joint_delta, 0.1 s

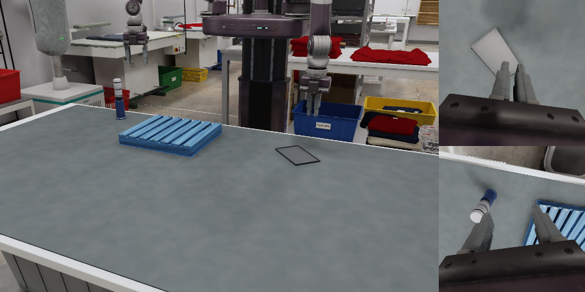R joints 55 28 35 102 -1 15 -74, 251 -466 257, 0 -1 -100, -34 94 0, 64. L joints 24 38 53 77 1 12 -25, 371 330 153, 0 0 -100, 1 100 0, 12. Torso joints 887. Base. Camera 1628 515 532, -85 -36 -38, -39 92 0

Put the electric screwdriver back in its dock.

R500482509523499490501500 B500500500
